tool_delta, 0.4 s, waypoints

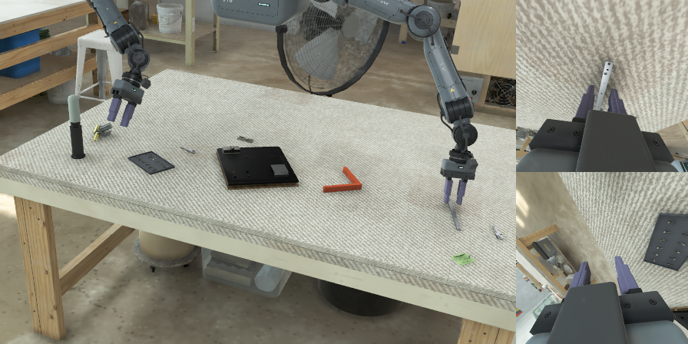R -410 730 1766, -26 82 -50, 55 55 62, 47. L 660 871 1604, -5 97 -25, 99 1 -13, 28. Base. Camera 1663, 3 45 89, 100 -6 0

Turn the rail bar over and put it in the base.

R500500500 L500501517500500500493
